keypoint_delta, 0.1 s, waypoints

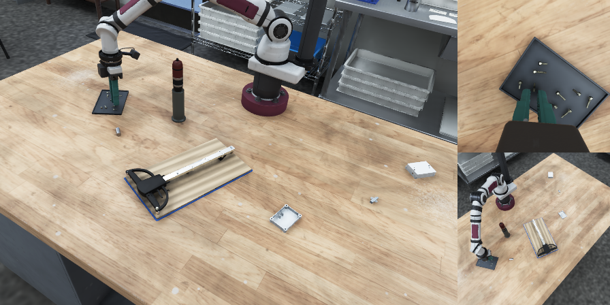R -336 661 997, -5 100 -3, -55 0 84, 10. Camera 1448, 5 66 75, 100 -8 0

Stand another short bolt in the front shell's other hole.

R500504500
